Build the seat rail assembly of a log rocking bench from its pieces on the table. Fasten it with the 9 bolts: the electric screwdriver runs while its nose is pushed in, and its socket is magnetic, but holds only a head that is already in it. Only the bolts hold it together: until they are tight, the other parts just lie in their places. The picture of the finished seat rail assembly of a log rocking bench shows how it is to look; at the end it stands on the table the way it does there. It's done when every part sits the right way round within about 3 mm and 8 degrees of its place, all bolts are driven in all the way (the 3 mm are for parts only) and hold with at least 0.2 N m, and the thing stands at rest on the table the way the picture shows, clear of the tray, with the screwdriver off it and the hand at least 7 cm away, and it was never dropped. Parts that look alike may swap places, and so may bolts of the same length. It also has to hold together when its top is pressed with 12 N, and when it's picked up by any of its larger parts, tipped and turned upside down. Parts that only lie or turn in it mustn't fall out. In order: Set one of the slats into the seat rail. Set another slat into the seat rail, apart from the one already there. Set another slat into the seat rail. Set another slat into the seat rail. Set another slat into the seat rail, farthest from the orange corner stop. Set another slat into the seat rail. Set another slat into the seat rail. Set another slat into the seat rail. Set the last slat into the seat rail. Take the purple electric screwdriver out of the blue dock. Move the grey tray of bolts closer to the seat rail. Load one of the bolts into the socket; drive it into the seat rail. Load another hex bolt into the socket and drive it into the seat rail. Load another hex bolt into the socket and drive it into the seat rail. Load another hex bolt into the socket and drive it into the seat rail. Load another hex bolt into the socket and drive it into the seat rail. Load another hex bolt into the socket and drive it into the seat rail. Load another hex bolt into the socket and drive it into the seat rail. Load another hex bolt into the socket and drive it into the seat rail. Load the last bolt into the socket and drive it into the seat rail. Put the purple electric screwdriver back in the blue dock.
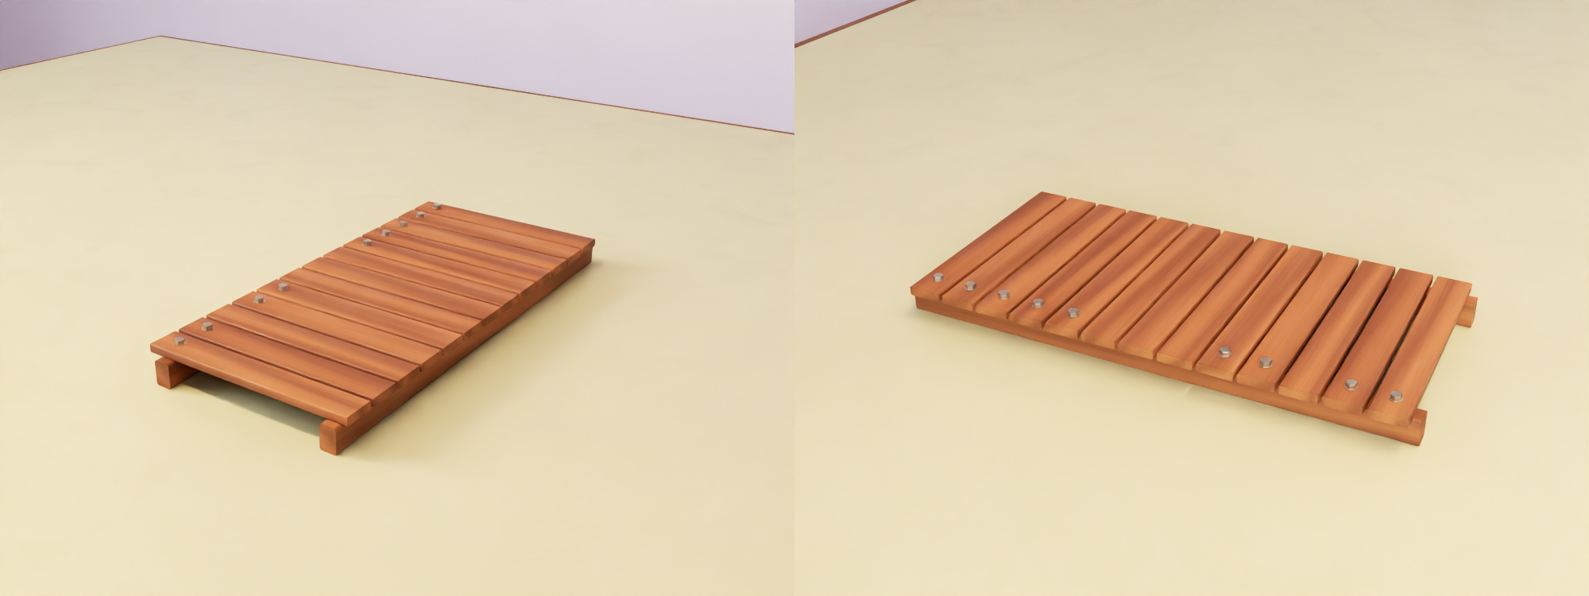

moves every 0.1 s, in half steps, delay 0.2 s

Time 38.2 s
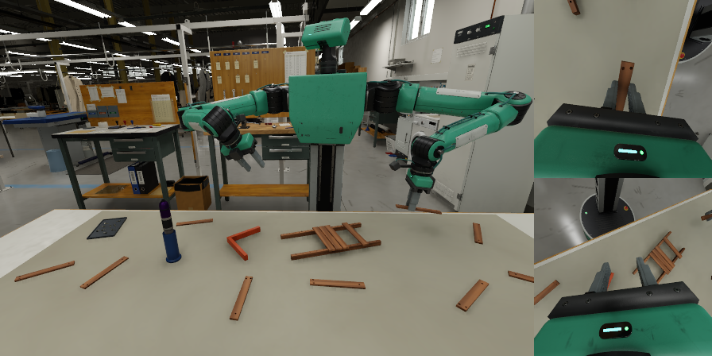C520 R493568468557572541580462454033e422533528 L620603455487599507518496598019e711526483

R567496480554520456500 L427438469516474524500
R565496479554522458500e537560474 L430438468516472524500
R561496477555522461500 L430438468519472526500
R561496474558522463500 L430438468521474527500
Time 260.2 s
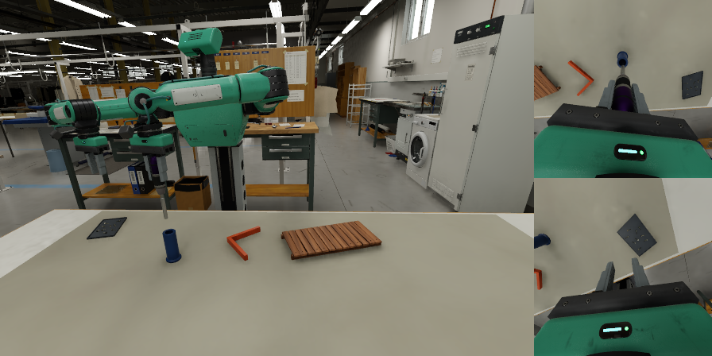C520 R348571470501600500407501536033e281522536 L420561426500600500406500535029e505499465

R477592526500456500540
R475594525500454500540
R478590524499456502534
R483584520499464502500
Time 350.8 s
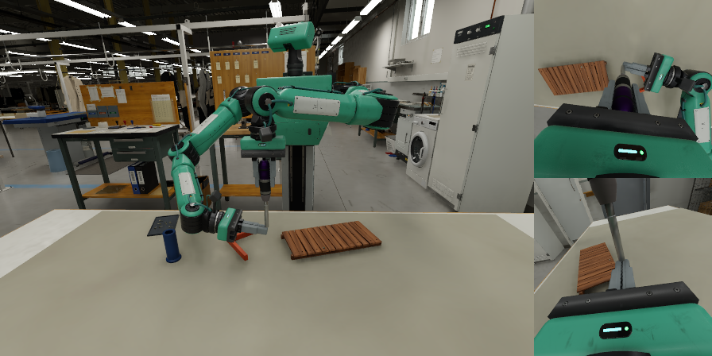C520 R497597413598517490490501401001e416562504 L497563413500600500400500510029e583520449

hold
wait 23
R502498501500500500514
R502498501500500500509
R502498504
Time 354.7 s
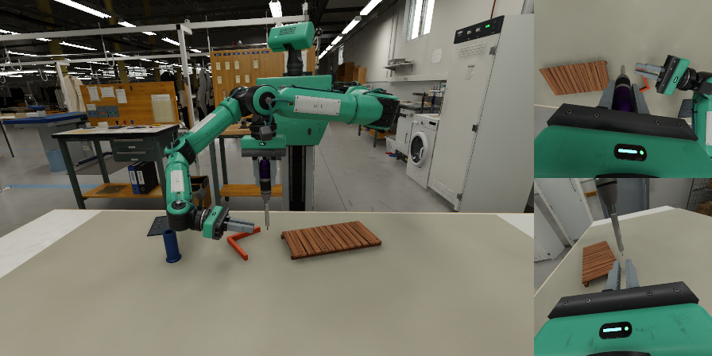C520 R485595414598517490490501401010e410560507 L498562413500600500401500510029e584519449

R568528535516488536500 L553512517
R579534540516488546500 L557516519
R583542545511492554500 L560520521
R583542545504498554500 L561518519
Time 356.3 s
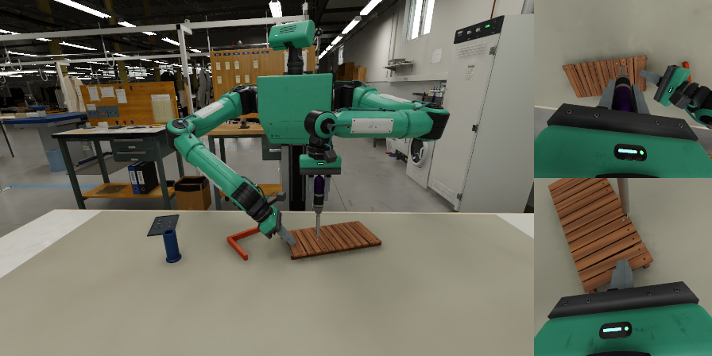C520 R518621431567574494490500400000e420539491 L536582424501600500400501509029e624532455

hold
hold
hold
hold
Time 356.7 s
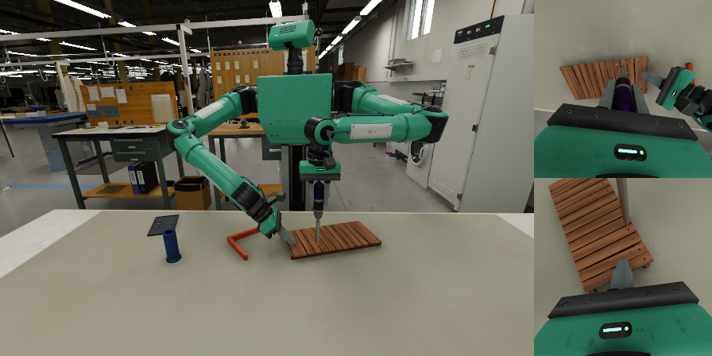C520 R518621431567574494490500400000e420540491 L536584424501600500400501509029e624533455

hold
R501508503
L500498500
hold
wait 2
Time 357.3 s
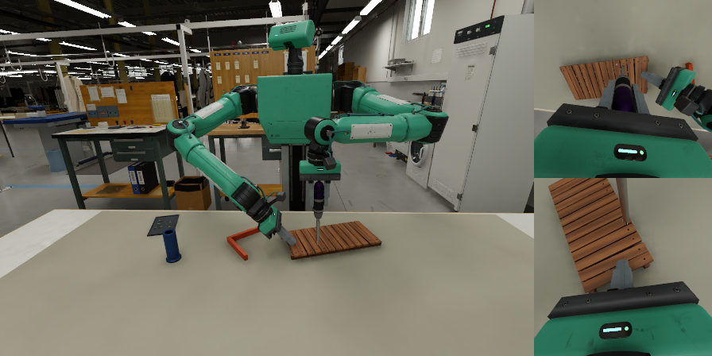C520 R518621431567574494490500400000e420540491 L536584424501600500400501509029e623533455

hold
hold
hold
hold
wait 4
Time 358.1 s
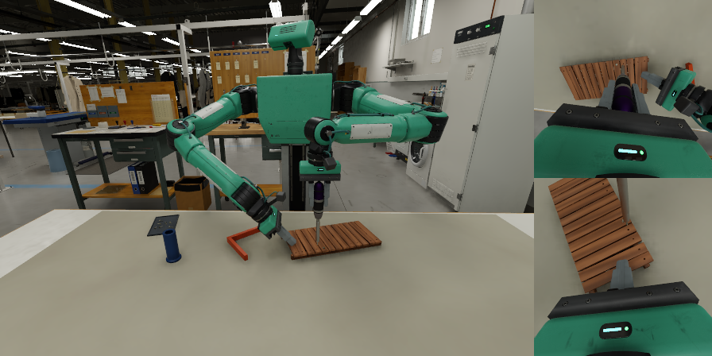C520 R518621431567574494490500400000e420540491 L536584424501600500400501509029e623533455

hold
L499502502
L499508502
L500510500
L500508500
L500506500
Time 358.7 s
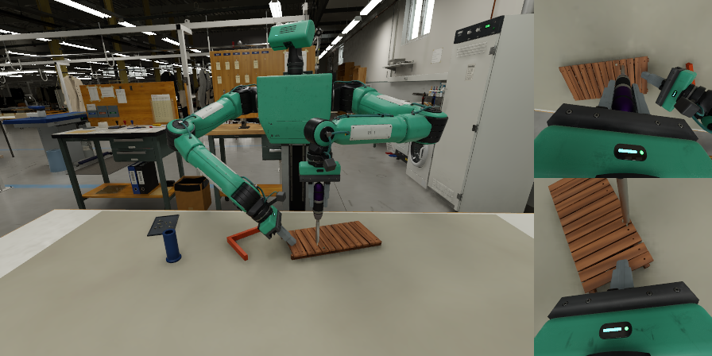C520 R518621431567574494490500400000e420540491 L536586424501600500400501509029e623534455

hold
L502500501
hold
hold
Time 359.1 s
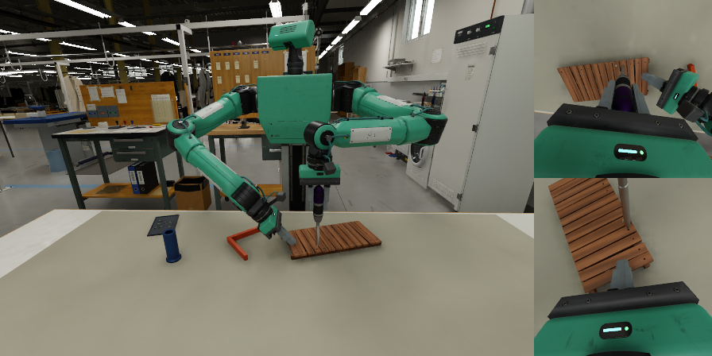C520 R518621431567574494490500400000e420540491 L536587424501600500400501509029e623534455

hold
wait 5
L499500502
L499502502
L499504502
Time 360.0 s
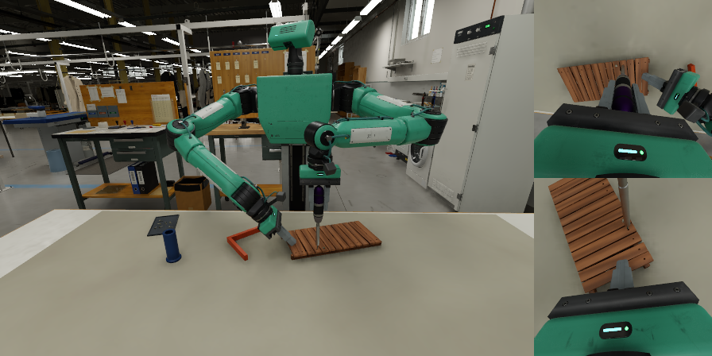C520 R518621431567574494490500400000e420540491 L536588424501600500400501509029e623535455

hold
L502502501
hold
L502504501
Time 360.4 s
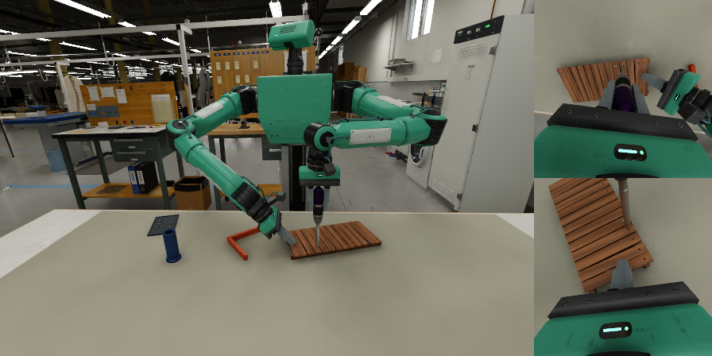C520 R518621431567574494490500400000e420540491 L536588424501600500400501509029e623535455

L501506503
hold
hold
hold
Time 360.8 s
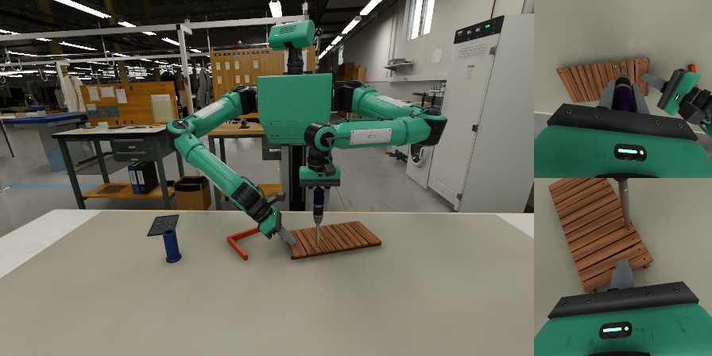C520 R518621431567574493490500400000e420540491 L536589424501600500400501509029e623535455

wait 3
L502502501
L502498501
L502494501
L501494503
L499492502
hold
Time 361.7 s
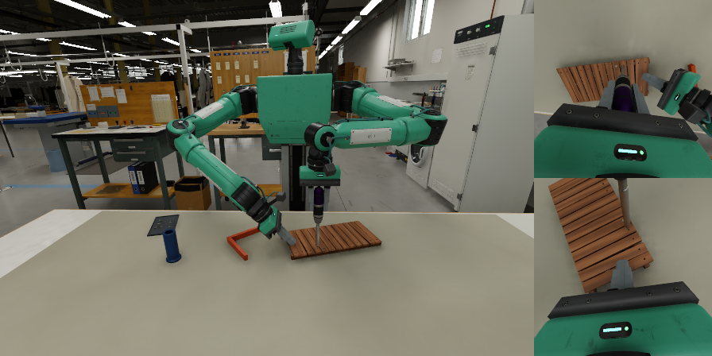C520 R518621431567574494490500400000e420540491 L536588424501600500400501509029e623535455

hold
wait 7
L502500501
L502504501
hold
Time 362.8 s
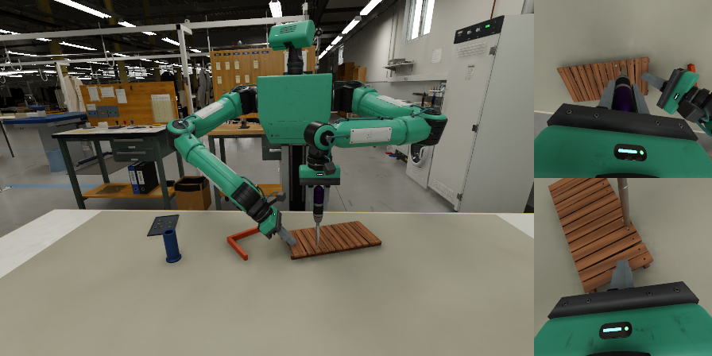C520 R518621431567574494490500400000e420540491 L536588424501600500400501509029e623535455

L500502500
hold
L499504502
hold
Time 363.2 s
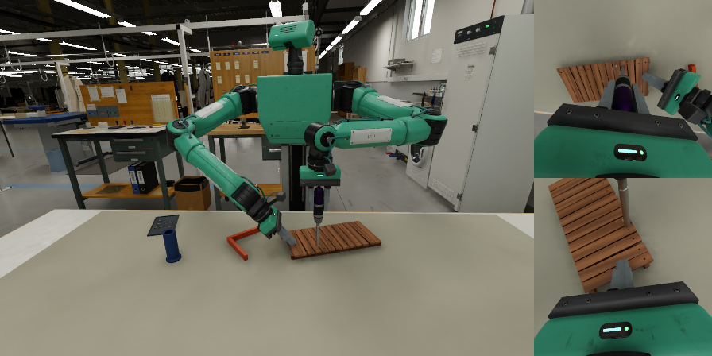C520 R518621431567574493490500400000e420540491 L536588424501600500400501509029e623535455

hold
L500504500
hold
hold
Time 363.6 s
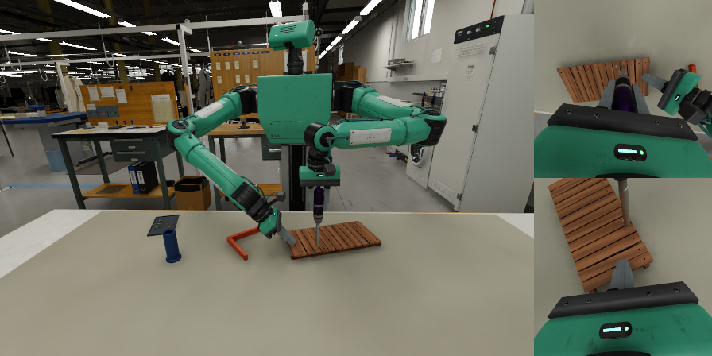C520 R518621431567574493490500400000e420540491 L536588424501600500400501509029e623535455

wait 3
L499502502
L499496502
L499494502
L501494503
L501492503
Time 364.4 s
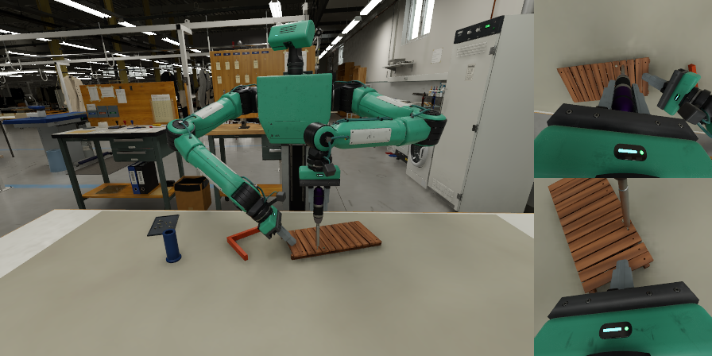C520 R518621431567574494490500400000e420540491 L536588424501600500400501509029e623535455

hold
hold
hold
hold
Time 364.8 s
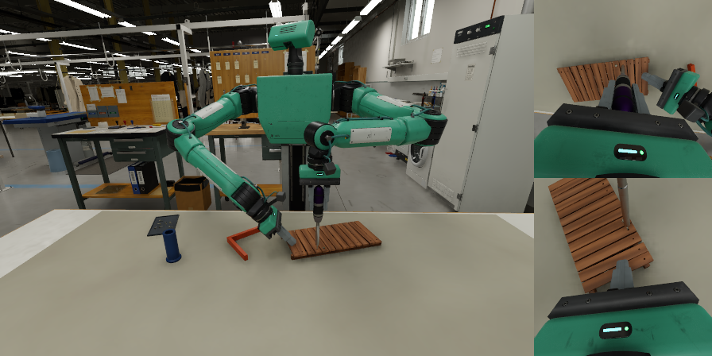C520 R518621431567574494490500400000e420540491 L536588424501600500400501509029e623535455

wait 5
L500500500
L500504500
hold
L501502503
